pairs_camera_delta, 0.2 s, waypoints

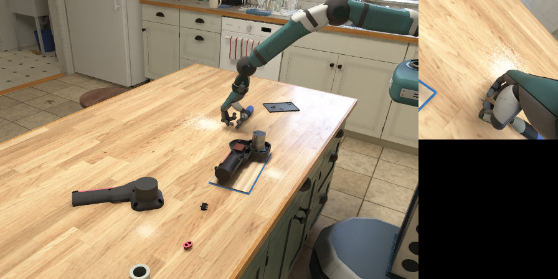R 107 -56 1431, 33 92 21, -83 18 53, 4, tips 17 33 106, 19 61 108, 7 44 74. Base. Camera 653, 4 -88 -47

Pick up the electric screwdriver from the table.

position x=+10 y=-32 z=+16 rotation rx=+0.0 ry=-0.3 rz=+0.5 grip=-1 thumb thumb_x=+0 thumb_y=+1 thumb_z=+1 index index_x=+0 index_y=+0 index_z=+0 middle middle_x=+0 middle_y=+0 middle_z=-1 | base forward=+0 left=+0 turn_left=+0.0
